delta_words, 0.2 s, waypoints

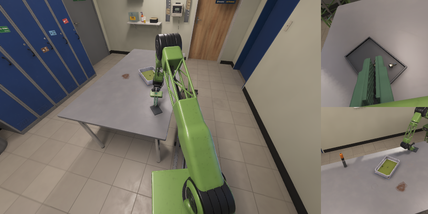R -48 713 698, -9 56 -82, -99 0 11, 6. Base. Head -4 46. Camera 745, 0 72 69, 100 0 0

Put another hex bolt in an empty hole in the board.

R left 5 up 4 away 41 tipaway 6 cw 7 tipright 1 close 6 B500500500
